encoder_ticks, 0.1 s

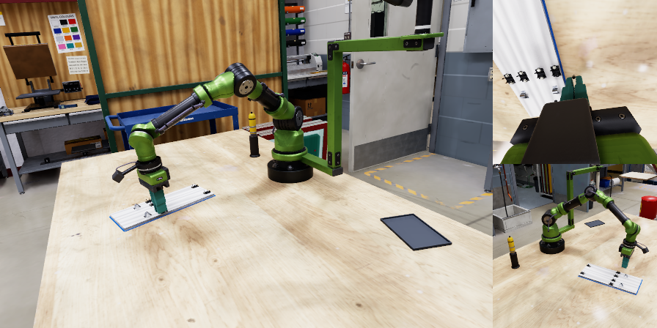R joints -33 54 -39 75 10 79 134, 500 88 45, -7 -3 -100, -25 97 -1, 6. Camera 621 1013 473, -38 -86 -33, -90 43 -8
1672,2661,1601,2900,2162,2948,3574,6

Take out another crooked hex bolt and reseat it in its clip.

1674,2662,1602,2899,2163,2947,3573,0
